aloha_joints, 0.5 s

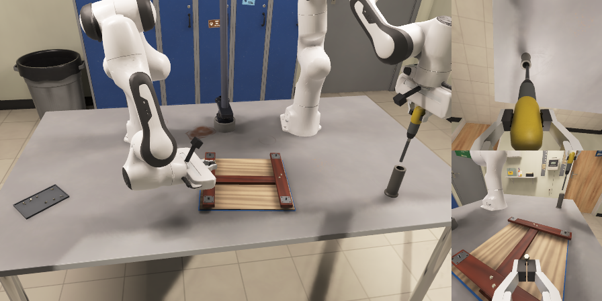R joints -10 31 16 127 69 81 24, 482 -121 898, -32 93 -14, 94 33 1, 2. L joints 99 10 -118 125 8 60 -103, 552 517 1084, -2 3 -100, -98 -18 1, 34. Camera 1417 -241 1576, -82 14 -55, 16 99 2
[1.727, 0.172, -2.064, 2.184, 0.135, 1.042, -1.806, 0.43, -0.170, 0.534, 0.280, 2.224, 1.203, 1.421, 0.424, 0.02]

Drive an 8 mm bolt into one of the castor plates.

[1.895, 0.398, -2.115, 2.243, 0.331, 1.138, -1.796, 0.00, -0.170, 0.534, 0.280, 2.224, 1.204, 1.420, 0.424, 0.00]
